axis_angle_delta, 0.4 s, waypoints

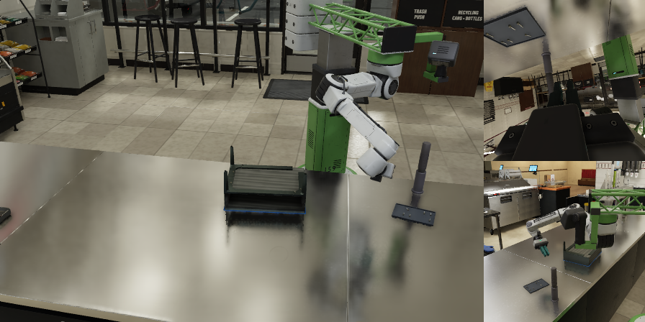R 686 -185 182, -54 65 -53, -77 -64 0, 11. Base. Camera 1918 -1111 965, -85 26 -45, 30 95 -1

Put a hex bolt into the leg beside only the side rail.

position: 0.0 0.0 0.0; rotation: -0.04 -0.91 0.40 0.2
base: 4.7 4.2 -0.1
